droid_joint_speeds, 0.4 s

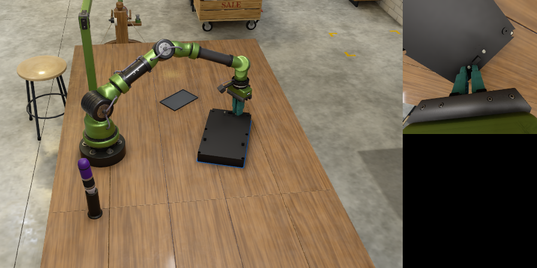R joints -33 61 -40 58 11 85 -59, 546 148 815, 0 0 -100, -54 84 0, 13. Camera 143 -1389 1902, 13 78 -61, 99 -14 3

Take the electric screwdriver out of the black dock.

[0.01, -0.03, 0.00, -0.02, -0.04, 0.05, -0.01, 0.86]
